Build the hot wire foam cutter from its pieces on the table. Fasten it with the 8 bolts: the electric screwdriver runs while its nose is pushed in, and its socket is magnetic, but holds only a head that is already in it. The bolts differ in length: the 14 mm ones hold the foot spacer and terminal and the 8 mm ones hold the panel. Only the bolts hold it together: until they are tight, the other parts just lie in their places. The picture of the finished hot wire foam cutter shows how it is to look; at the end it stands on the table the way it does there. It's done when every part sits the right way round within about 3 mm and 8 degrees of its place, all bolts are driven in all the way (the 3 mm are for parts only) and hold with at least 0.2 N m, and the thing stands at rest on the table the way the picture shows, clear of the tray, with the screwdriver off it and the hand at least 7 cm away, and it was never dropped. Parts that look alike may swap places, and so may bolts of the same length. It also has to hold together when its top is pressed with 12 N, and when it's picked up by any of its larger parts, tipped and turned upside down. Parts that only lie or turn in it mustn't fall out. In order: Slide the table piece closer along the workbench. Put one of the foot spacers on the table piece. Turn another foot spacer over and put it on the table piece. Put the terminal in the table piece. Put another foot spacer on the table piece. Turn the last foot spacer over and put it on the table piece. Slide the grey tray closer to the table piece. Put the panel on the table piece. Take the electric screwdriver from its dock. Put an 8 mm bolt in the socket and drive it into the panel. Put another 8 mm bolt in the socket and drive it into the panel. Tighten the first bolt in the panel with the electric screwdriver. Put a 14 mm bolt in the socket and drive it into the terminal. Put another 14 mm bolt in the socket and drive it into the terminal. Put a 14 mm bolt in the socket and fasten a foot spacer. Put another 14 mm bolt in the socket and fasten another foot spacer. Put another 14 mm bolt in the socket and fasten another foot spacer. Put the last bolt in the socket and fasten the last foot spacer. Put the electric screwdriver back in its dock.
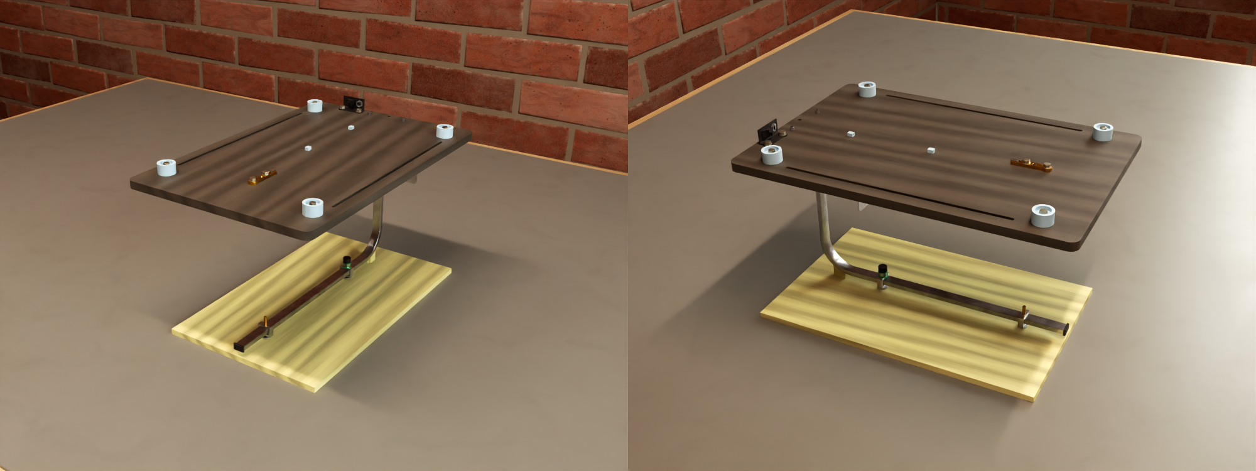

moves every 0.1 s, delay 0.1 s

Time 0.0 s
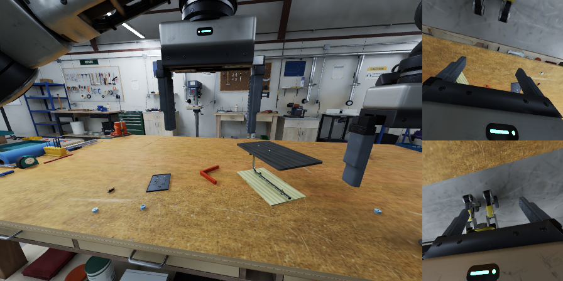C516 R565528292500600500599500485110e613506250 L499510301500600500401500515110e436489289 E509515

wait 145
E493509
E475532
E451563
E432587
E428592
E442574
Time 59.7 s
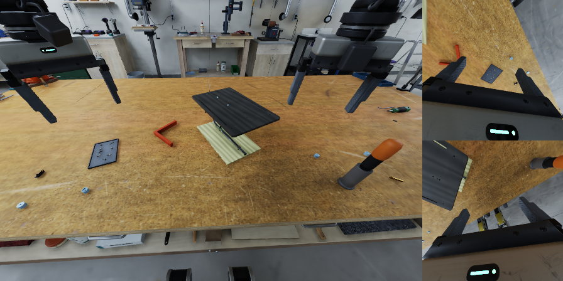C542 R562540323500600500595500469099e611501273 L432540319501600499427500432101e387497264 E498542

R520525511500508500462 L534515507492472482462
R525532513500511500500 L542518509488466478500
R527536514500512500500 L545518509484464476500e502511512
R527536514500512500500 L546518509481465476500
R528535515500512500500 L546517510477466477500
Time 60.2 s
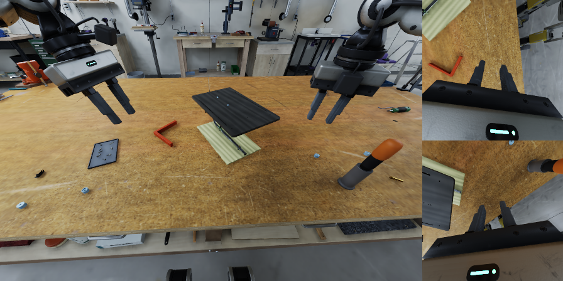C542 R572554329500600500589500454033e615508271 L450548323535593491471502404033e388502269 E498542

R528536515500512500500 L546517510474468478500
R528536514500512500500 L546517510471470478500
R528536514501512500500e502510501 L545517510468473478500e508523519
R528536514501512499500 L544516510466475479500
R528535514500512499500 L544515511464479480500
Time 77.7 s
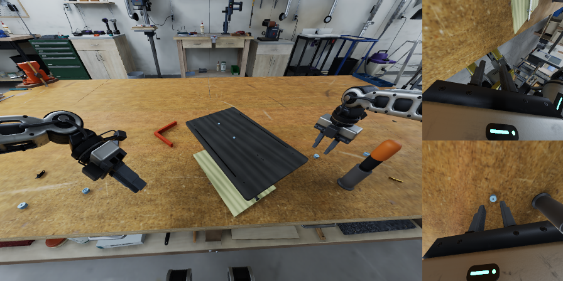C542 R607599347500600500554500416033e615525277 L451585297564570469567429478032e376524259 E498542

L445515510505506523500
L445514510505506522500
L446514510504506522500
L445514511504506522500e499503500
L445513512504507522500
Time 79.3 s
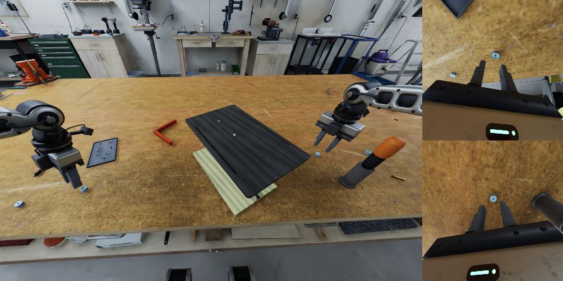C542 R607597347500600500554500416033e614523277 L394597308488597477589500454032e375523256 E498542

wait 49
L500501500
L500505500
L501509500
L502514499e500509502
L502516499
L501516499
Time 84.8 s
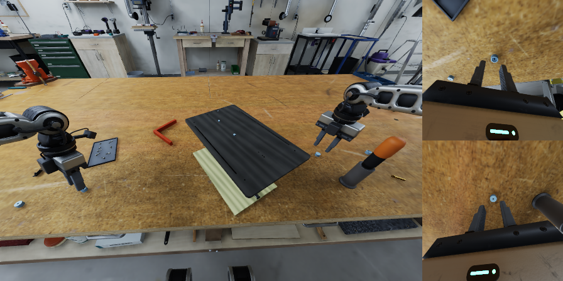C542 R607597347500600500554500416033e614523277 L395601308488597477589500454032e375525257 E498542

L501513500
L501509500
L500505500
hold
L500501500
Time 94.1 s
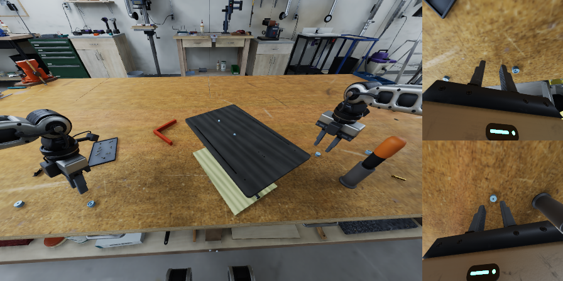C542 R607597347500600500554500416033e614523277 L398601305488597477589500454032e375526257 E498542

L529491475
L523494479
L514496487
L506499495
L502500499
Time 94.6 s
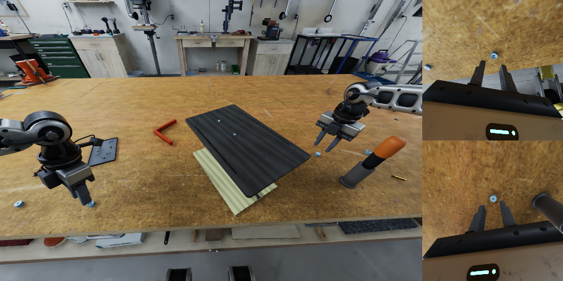C542 R607597347500600500554500416033e614523277 L409597295488597477589501454032e373526253 E498542

hold
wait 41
L500501500
L499504500
L499509500
L499514500
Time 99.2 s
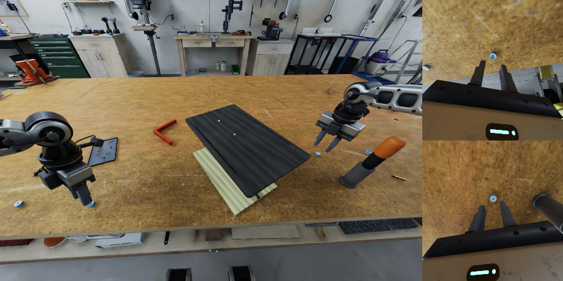C542 R607597347500600500554500416033e614523277 L409597296488597477589500454032e373526253 E498542

L499516500
L499515500
L499512500
L500508500
L500505500
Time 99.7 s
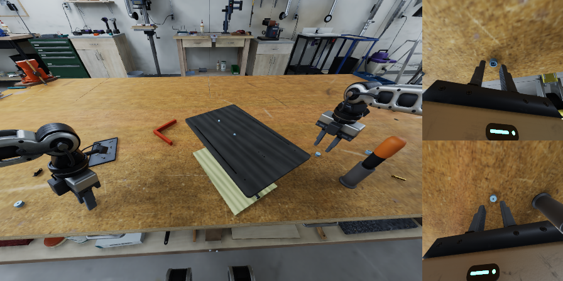C542 R607597347500600500554500416033e614523277 L409605295488597477589500454032e374528254 E498542

L500503501
hold
hold
L500499499500500500468
hold
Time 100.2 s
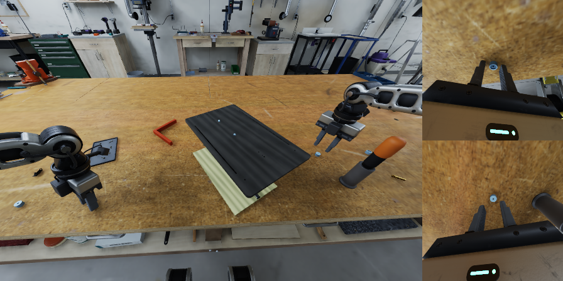C542 R607597347500600500554500416033e614523277 L409606296488597477589500454032e374528255 E498542

L500500500
hold
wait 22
L500498500
L500494500e500495500
L501488501500501500500
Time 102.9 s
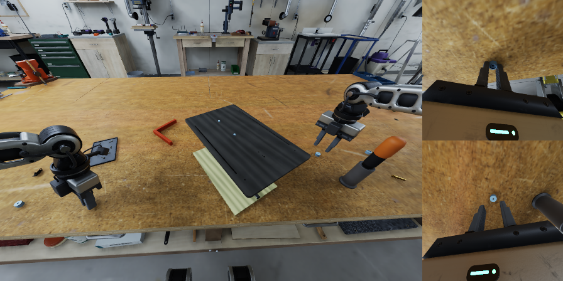C542 R607597347500600500554500416033e614523277 L409606295488597477589500454016e374528255 E498542

L502483502
L509480505500503500500
L517478510500507499500
L526478516501510499500
L533478521501513499500
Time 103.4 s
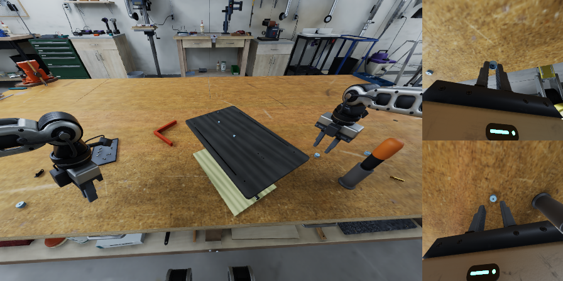C542 R607598347500600500554500416033e614523277 L414597299487597478585500448016e375526257 E498542

L537478523501515499500e521483535
L538478524501515499500
L538478524501515499500
L539478524500515499500
L539478523500515499500
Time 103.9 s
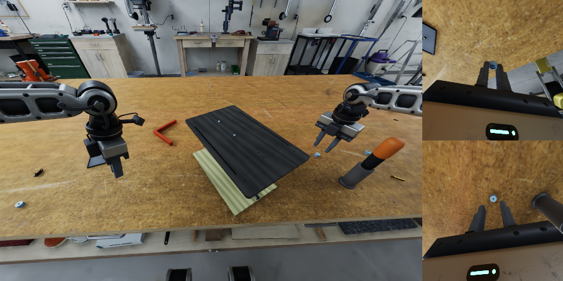C542 R607597347500600500554500416033e614523277 L434585311483597484568500427016e386518274 E498542

L538478523501515500500
L538477523501515500500e534485524
L538478523501515500500
L538478524501515500500
L538479524500515500500
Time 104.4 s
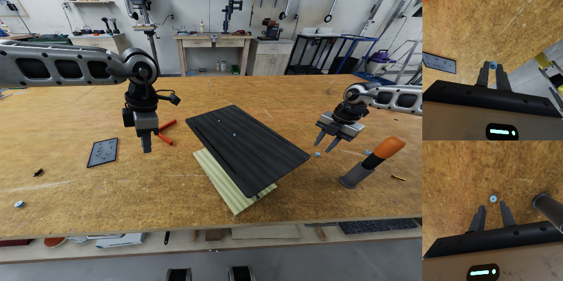C542 R607597347500600500554500416033e614523277 L454572323480597490545500411016e404510289 E498542

L538478524500515500500
L538478524500516501500
L538478523500515501500
L537479522500514501500
L531482519500513501500
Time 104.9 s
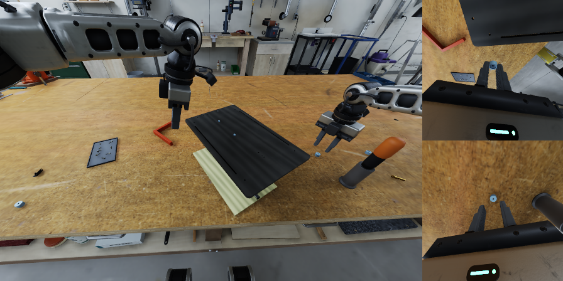C542 R607597347500600500554500416033e614523277 L475560336477597495519500402016e426506297 E498542

L523487514501510501500
L513492509501506500500
L505496504
L501499501500500500500
hold
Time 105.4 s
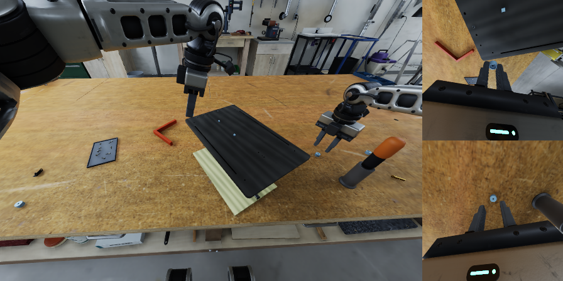C542 R607597347500600500554500416033e614523277 L483555341475597499506500400016e439505299 E498542

hold
hold
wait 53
L501503501
L502507502
L503512503
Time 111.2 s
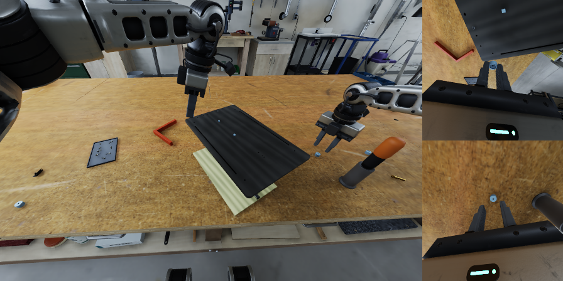C542 R607597347500600500554500416033e614523277 L484556342475597498507500400016e439505299 E498542

L504515503
L504514502
L502510501
L501507501
L500505500
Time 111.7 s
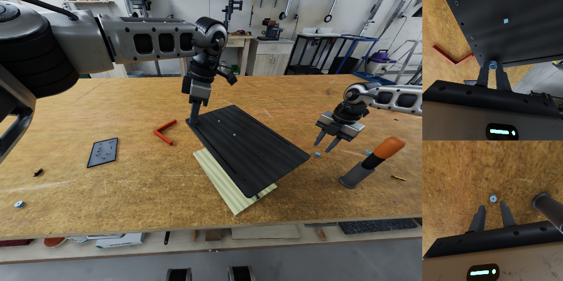C542 R607597347500600500554500416033e614523277 L485563343475597498507500400016e441509300 E498542

hold
hold
hold
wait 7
Re498496502
Re496490503 Le501498499
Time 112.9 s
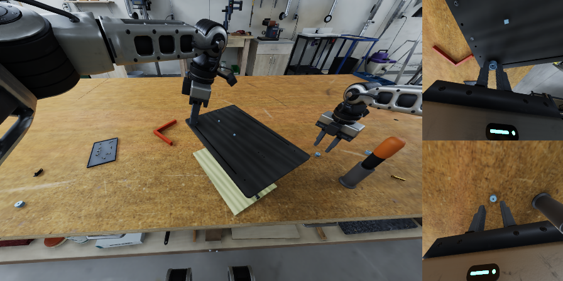C542 R607597347500600500554500416033e614523277 L485563343475597499507500400016e441509301 E498542

Re494487504
Re494486505
Re493487505
Re492486506
hold
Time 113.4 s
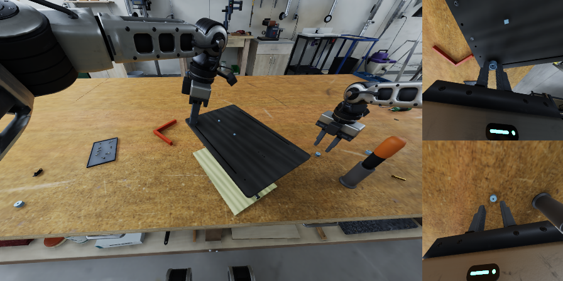C542 R607596347500600500554500416033e612516279 L485562343475597499507501400016e441508300 E498542

hold
hold
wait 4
R500504500
R501508501
R502512501
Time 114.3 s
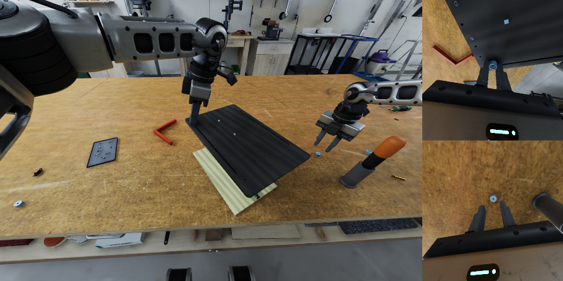C542 R607597347500600500554500416033e610514280 L485562343475597499507500400016e441508300 E498542

R503515501e502513502
R503516501
R503514500e502512501
R501509500
R501506500e502508500
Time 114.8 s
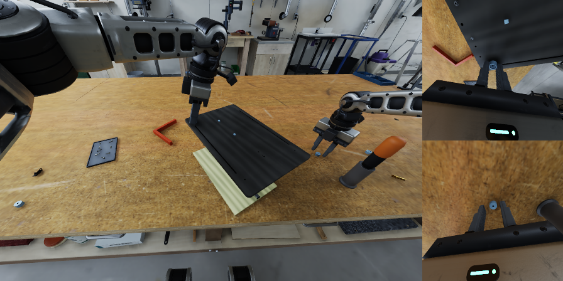C542 R609604347500600500554500416033e611520281 L485562343475597499507500400016e441508300 E498542

R500504501
hold
R500500500
R500500500500500500468
hold
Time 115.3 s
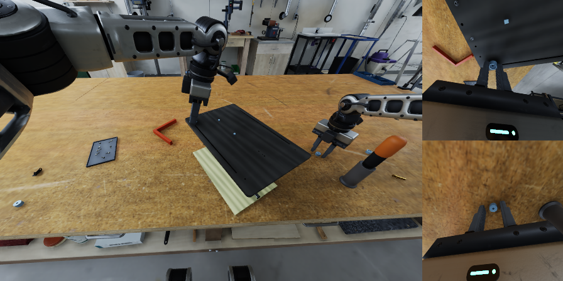C542 R609606347500600500554500416033e611521281 L485562343475597499507500400016e441508300 E498542

hold
hold
hold
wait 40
L500502500500500500515
L500502500500500500512
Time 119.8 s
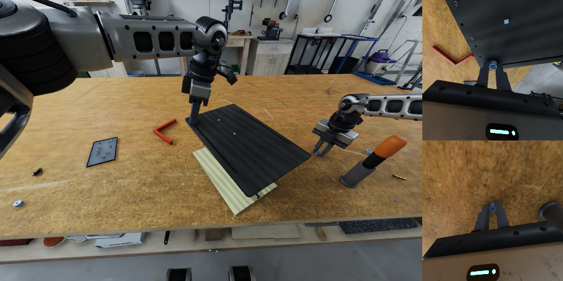C542 R609606347500600500554500416017e611521281 L485562343475597499507500400017e441508300 E498542

hold
R500497500 L500497500
R500493500 L500492500
R499487499e505500495 L501486499500500499500
R496481499500500501500 L502481498500500497500
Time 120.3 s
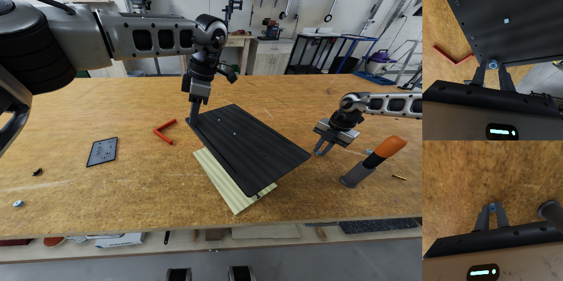C542 R609604347500600500554500416017e611521281 L485560343475597499507500400028e441507300 E498542

R488476496499502506500e509502490 L507480494500500489500
R477472493499504512500e511505486 L514483488501501477500
R468470490498506517500 L522484481502501466500
R459468488498507521500 L527485476502501458500
R456467488497507523500 L530483474502500454500
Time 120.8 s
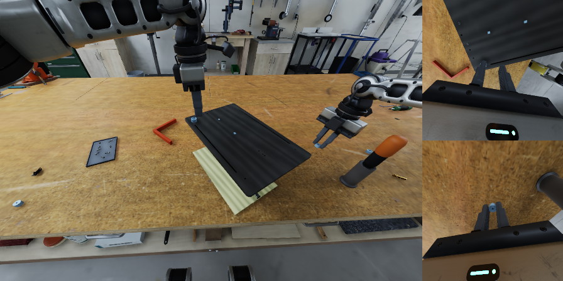C542 R598589344481598499547509412017e616521274 L493551336513599501505500400028e428506298 E498542

R456468486496507523500 L530482474501500452503
R455467487495507523500 L529480474501501453500e450542483
R456465487495507523500 L526479474502501454496
R456465487495507524500 L521480478502500460500
R457466486494506524500 L515485484501500470500
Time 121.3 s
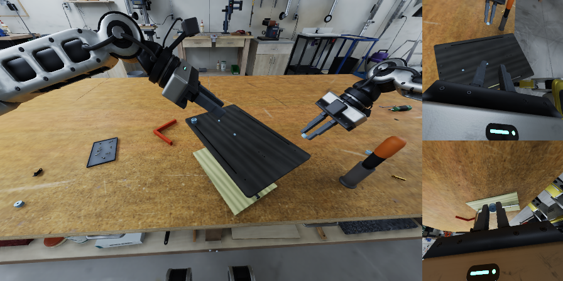C542 R574572337442582498529518406017e620522268 L507541323582557503504500400027e401525290 E498542

R455468486493506523500 L509491490501500482500
R454470486493505523500 L504497496500500492500
R453473486493505524500
R453474486493504524500
R453475485492503523500e501504498
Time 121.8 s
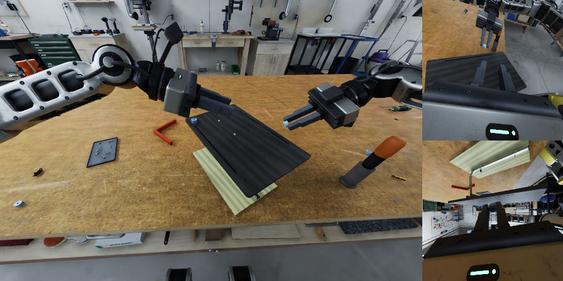C542 R550556329413550497512515402017e623525264 L510538319593537504505500400027e396536287 E498542

R453475485492503523500
R454474486492503523500
R455475486492502522500
R462479488493501519500
R472485491495501514500
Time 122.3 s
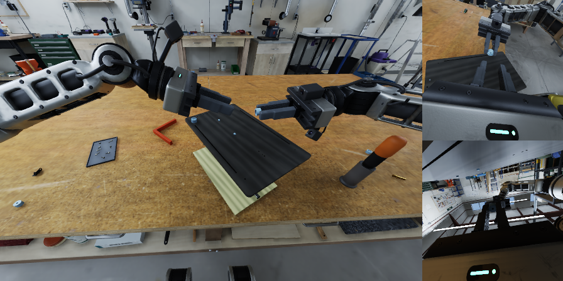C542 R525542321401511496504503400017e622528265 L510537319593537504504500400027e396535287 E498542

R484492495497501509500
R494497498
hold
hold
hold
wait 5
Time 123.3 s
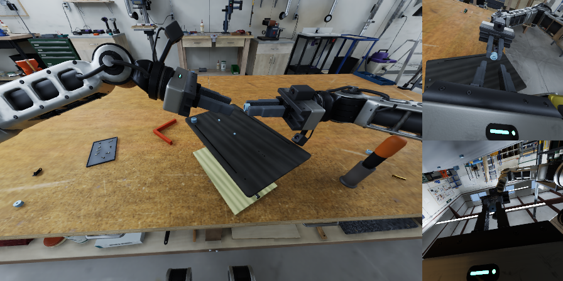C542 R519538320400500497503500400017e621530267 L510537319593537504504500400027e396535287 E498542

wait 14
L503501500
L507502500500501501500
L511503500500501503500
L513504500500500503500
L513505501500500502500
L511504501500500501500
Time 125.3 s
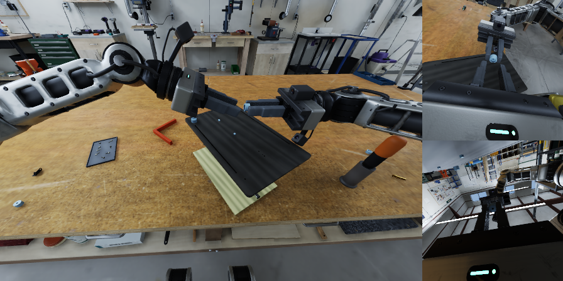C542 R519538320400500497503500400017e621530267 L515539319592539503504500400027e400534289 E498542

L507503500
L505502500
hold
L501501500
L500500500500500500473
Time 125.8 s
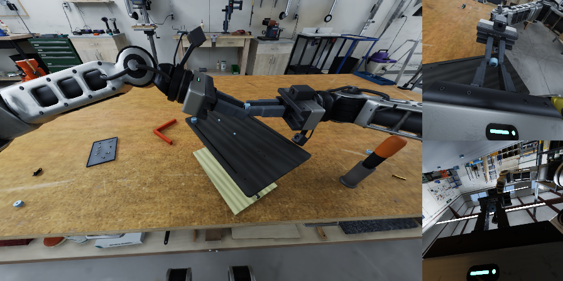C542 R519538320400500497503500400017e621530267 L518540320591540503503500400027e403534292 E498542

hold
L500500500
hold
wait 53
R500500500500500500515
R500500500500500500514
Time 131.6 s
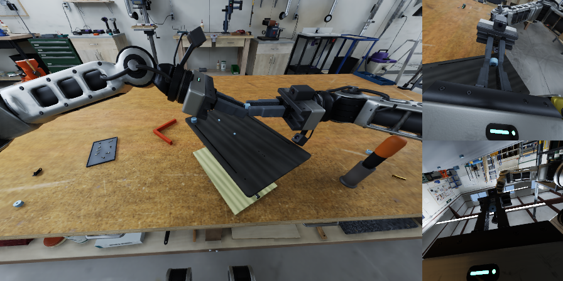C542 R519538320400500497503500400017e621530267 L518540320591540503504500400016e403534291 E498542

hold
hold
hold
R504500500 L498499500
R510500501 L495498500
R518500501499500499500 L492497500501500501500
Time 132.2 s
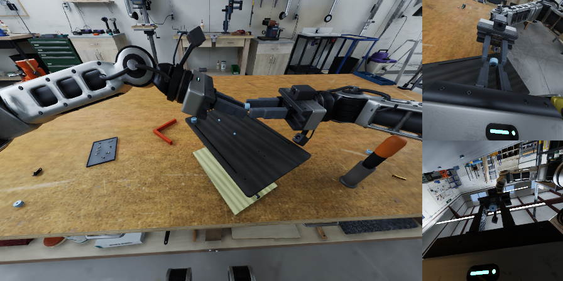C542 R521538320400500497503500400031e622530267 L518540319591540503504500400016e403534291 E498542

R526501501498500499520e506496487 L491497499504501502500
R535501500494500495500 L498499498512505504500
R542502500489500491500 L507503497522510508500
R548504500483502487500 L516507497531515512500
R553505499480503484500 L522507497537518515500
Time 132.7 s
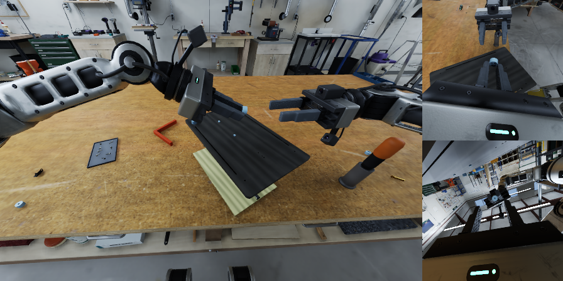C542 R538540320400509497502487401051e625530259 L518541319588547504492523403016e402532291 E498542

R554504499479504483500 L524508496538521516500e528479515
R554503500479505483500 L523509496537522517500
R554504500480506483500 L522510496536524517500
R554504499480507483500 L523509496535526517500
R554504500480509483500 L524508496533528518500
